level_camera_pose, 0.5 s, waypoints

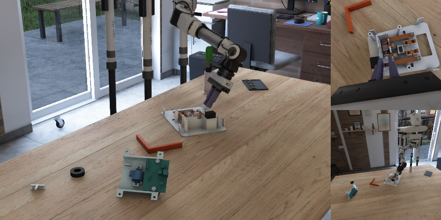R 169 682 1760, -48 86 -16, -34 -1 94, 15. Base. Camera 779, 0 37 93, 100 0 0
R542670690452586484466499594015 B500500500

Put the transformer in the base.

R542652690
